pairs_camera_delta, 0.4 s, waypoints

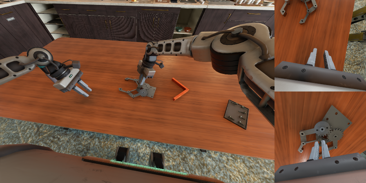R 21 -59 575, -27 69 68, 41 72 -56, 10. L -255 3 465, 42 60 68, -14 78 -61, 24. Base. Head 8 52. Camera 1232, 0 -61 -79

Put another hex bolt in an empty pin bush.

R: position x=+0 y=+1 z=+2 rotation rx=+0.3 ry=-0.6 rz=+0.0 grip=-10 | L: position x=+1 y=-1 z=+0 | base forward=+0 left=+0 turn_left=+0.0 | head pan=+0.0 tilt=-0.1
